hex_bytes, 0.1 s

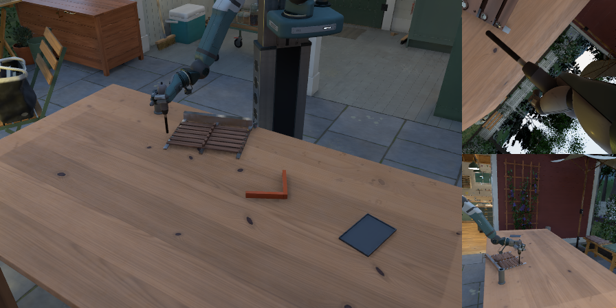R -317 700 1426, -99 13 -10, 11 11 -99, 0, tips 35 62 104, 20 36 70, 5 35 70. Base. Camera 880, -1 55 83, 100 1 0

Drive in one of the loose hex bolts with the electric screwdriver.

80D8687C87D5803802FFF800800800800800800800800800800800800
